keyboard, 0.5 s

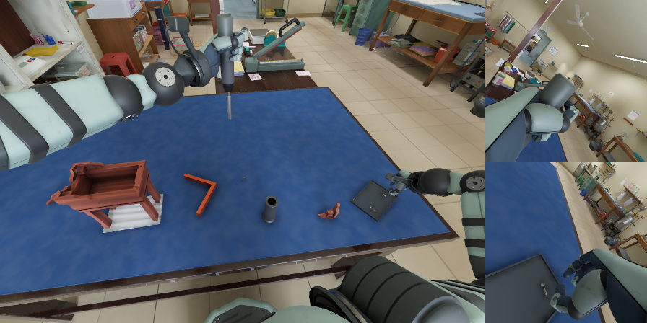R 517 567 379, -9 99 5, 56 0 83, 5, tips 14 27 91, 15 53 91, 5 36 62, -8 34 55. L 20 131 443, 99 -7 16, 16 4 -99, 0, tips 29 -53 86, 17 -30 59, 5 -30 58, -8 -27 53. Base. Head -23 48. Camera 1363, 0 74 67, 100 0 0

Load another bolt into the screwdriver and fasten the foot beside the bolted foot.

R> a3 f7 s1 e17
